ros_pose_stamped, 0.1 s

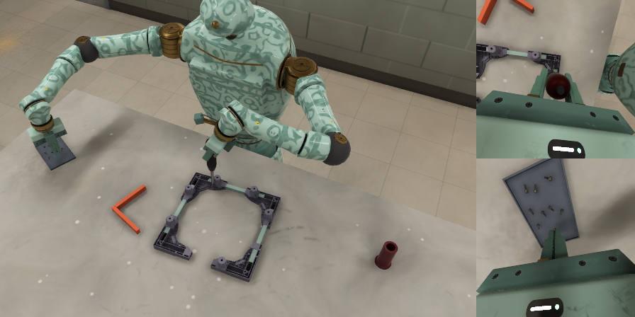R 574 -489 39, 0 0 -100, -86 51 0, 2. L 449 77 176, 0 -44 -90, -100 0 0, 32. Base. Camera 1201 548 1134, -60 -30 -74, -44 90 0
right_pose: {position: {x: 0.5736, y: -0.4886, z: 0.0389}, orientation: {x: 0.497, y: -0.868, z: -0.002, w: 0.001}}
right_gripper: {position: 0.0017}
left_pose: {position: {x: 0.4486, y: 0.0770, z: 0.1755}, orientation: {x: 0.690, y: -0.688, z: 0.160, w: 0.158}}
left_gripper: {position: 0.0316}
base: {forward: 0.0000, left: 0.0000, turn_left: 0.000}

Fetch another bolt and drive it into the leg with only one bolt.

right_pose: {position: {x: 0.5738, y: -0.4878, z: 0.0532}, orientation: {x: 0.497, y: -0.868, z: -0.002, w: 0.002}}
right_gripper: {position: 0.0002}
left_pose: {position: {x: 0.4482, y: 0.0776, z: 0.1760}, orientation: {x: 0.690, y: -0.688, z: 0.156, w: 0.158}}
left_gripper: {position: 0.0216}
